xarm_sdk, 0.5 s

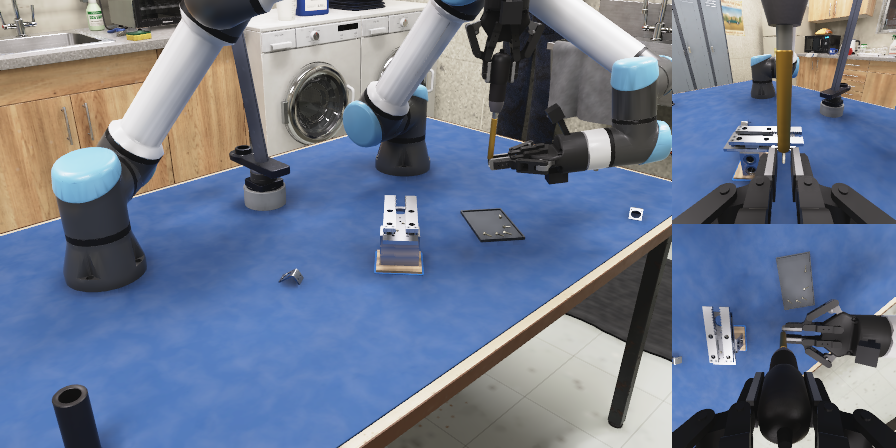R 491 190 363, 1 -1 -100, 71 71 0, 35. L 507 207 187, -70 -70 -15, -71 71 0, 12. Camera 1120 -760 592, -68 59 -44, 66 75 -1
right.set_servo_cartesian([490.9, 190.4, 363.5, 179.8, 0.7, 135.0])
right.set_gripper_position(344)
left.set_servo_cartesian([506.7, 207.0, 187.3, -179.6, -81.6, -135.4])
left.set_gripper_position(119)

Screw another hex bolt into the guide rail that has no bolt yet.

right.set_servo_cartesian([476.4, 159.6, 363.7, 179.8, 0.7, 135.0])
right.set_gripper_position(248)
left.set_servo_cartesian([517.6, 217.8, 189.3, -179.5, -81.6, -135.5])
left.set_gripper_position(149)
